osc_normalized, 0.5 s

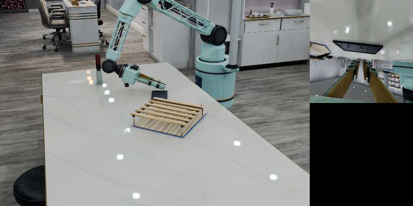R 511 335 58, -86 37 -34, -39 -92 0, 14. Base. Camera 1115 2313 786, -25 -89 -38, -96 28 -1

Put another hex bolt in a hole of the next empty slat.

[0.018, -0.112, -0.113, 0.047, 0.092, -0.005, 0.84, 0.000, 0.000, 0.000]
